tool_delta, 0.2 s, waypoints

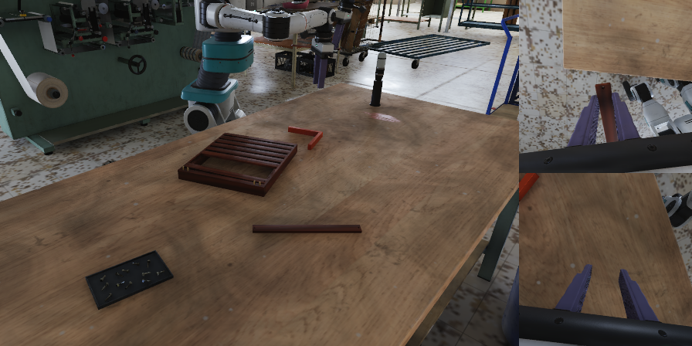R 243 429 1583, -3 100 3, -20 -3 98, 48. L 368 355 1976, -19 98 5, -46 -5 -88, 23. Base. Camera 559, 0 47 88, 100 0 0

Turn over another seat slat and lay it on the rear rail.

R496503491487496513498 L499519485490506516477 B500500500
